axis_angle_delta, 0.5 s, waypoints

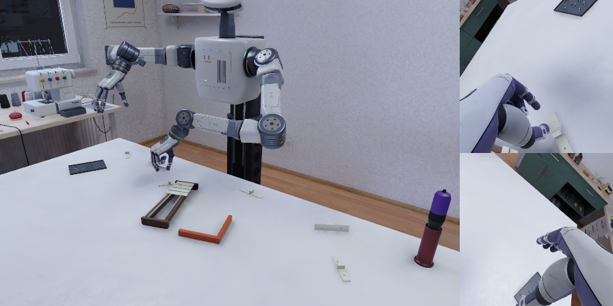R 520 -200 293, 0 0 -100, 100 0 0, 96, tips 15 -12 123, 21 106 124, 4 106 125, -13 107 122, -28 104 102. L 474 4 72, 0 0 -100, -79 62 0, 14, tips 15 -26 125, 15 -67 125, 6 -44 74, -10 -40 66, -21 -39 59. Base. Camera 1266 907 617, -75 -54 -38, -59 81 1

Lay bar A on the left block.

right position: 0.0 0.0 0.0
left position: -1.4 2.0 -0.3; rotation: 0.34 0.60 0.72 0.3; gripper: 1.4; thumb: 0.0 0.0 -0.1; index: 0.0 0.0 0.0; middle: 0.0 0.0 -0.1; ring: 0.0 0.0 0.0; little: 0.0 0.0 0.0
